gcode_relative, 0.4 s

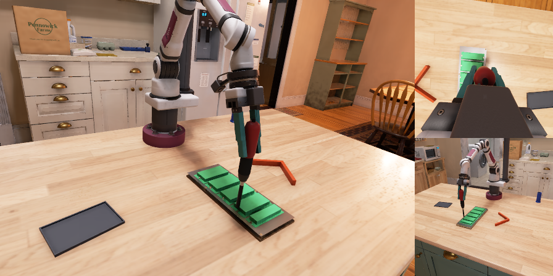R 511 -49 192, 34 1 -94, 2 -100 0, 34. Camera 863 -447 431, -73 56 -39, 58 81 9

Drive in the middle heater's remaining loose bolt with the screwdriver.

G91 G1 X-31.1 Y-1.6 Z1.5 A0.0 B0.0 C0.0 S0.0
